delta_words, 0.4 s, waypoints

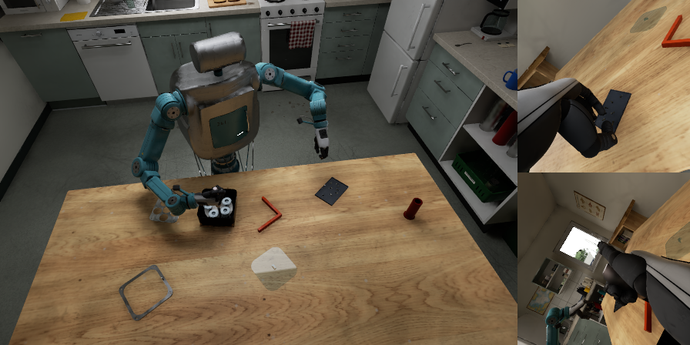R -157 916 767, 66 -29 69, 74 8 -67, 0, tips 66 95 79, 21 30 69, 5 31 60. L 259 1002 997, 0 100 0, -29 0 96, 6, tips 18 -32 107, 18 -62 108, 7 -44 74. Base. Camera 1902, -2 75 67, 100 3 0

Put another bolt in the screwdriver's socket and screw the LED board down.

R down 4 tipaway 0t498501501i500501496m500503498 L right 0 tipaway 0 close 1t500500500i500500500m500500500 B500500500
